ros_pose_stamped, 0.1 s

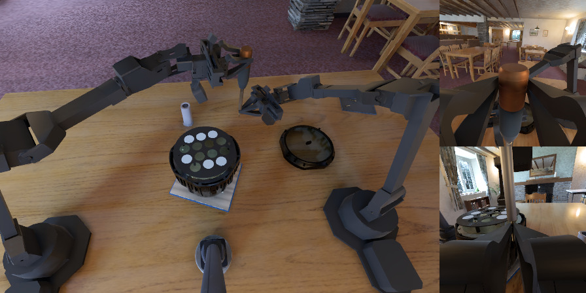R 376 -128 201, -34 94 -4, 94 34 -2, 2. L 373 -121 384, 14 -99 -6, -99 -14 0, 31. Head -6 54. Camera -87 -8 659, 59 -6 -81, -10 -99 0
right_pose: {position: {x: 0.3761, y: -0.1282, z: 0.2014}, orientation: {x: -0.420, y: -0.587, z: -0.392, w: 0.570}}
right_gripper: {position: 0.0017}
left_pose: {position: {x: 0.3731, y: -0.1213, z: 0.3842}, orientation: {x: 0.549, y: -0.479, z: 0.517, w: 0.449}}
left_gripper: {position: 0.0305}
head: {pan: -0.104, tilt: 0.942}

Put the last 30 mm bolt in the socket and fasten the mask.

right_pose: {position: {x: 0.3770, y: -0.1280, z: 0.2016}, orientation: {x: -0.424, y: -0.586, z: -0.391, w: 0.569}}
right_gripper: {position: 0.0000}
left_pose: {position: {x: 0.3737, y: -0.1210, z: 0.3843}, orientation: {x: 0.549, y: -0.479, z: 0.517, w: 0.449}}
left_gripper: {position: 0.0257}
